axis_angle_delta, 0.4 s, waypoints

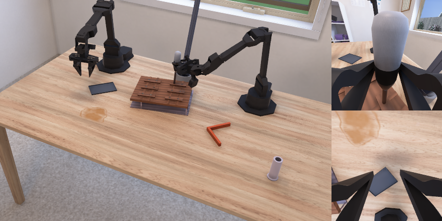R 448 -396 156, 0 0 -100, 19 -98 0, 48. L 171 9 197, -36 -91 -21, -93 37 -1, 36. Camera 1721 614 1085, -74 -31 -59, -42 91 4

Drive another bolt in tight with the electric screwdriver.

right position: 0.0 0.0 0.0; rotation: -0.81 -0.52 -0.29 0.1; gripper: 4.8
left position: 0.2 -0.6 2.0; rotation: -0.59 -0.79 0.17 0.7; gripper: 2.6
